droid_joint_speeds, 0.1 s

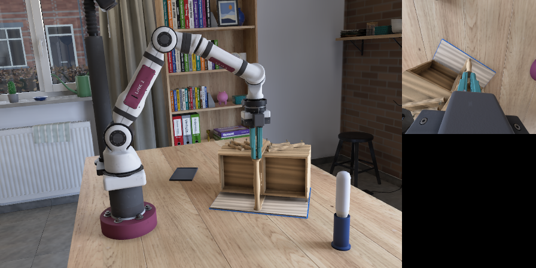R joints 8 24 96 -19 70 70, 405 -55 192, 0 0 -100, -99 13 0, 6. Camera -18 -1036 523, 24 94 -23, 96 -26 -6

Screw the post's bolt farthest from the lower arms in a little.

[0.00, 0.00, 0.00, 0.00, 0.00, 0.00, 0.82]
